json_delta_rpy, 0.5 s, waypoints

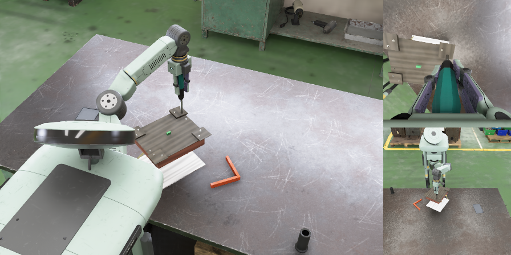R 810 42 327, -1 -1 -100, 93 -37 -1, 27. Base. Camera -470 -560 1448, 67 29 -69, 39 -92 -1

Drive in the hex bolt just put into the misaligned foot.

{"arm": {"position": {"x": -0.4, "y": 0.3, "z": 1.0}, "rotation": {"roll": 0.3, "pitch": 0.1, "yaw": 0.0}, "grip": 0.00}}
